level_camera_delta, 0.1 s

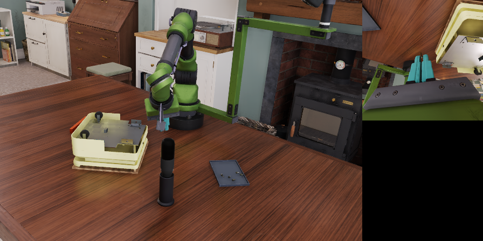R -34 455 1002, 4 84 54, -97 15 -16, 6. Camera 1362, 2 40 92, 100 -5 0

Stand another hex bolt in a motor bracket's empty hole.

R453499500513511508494
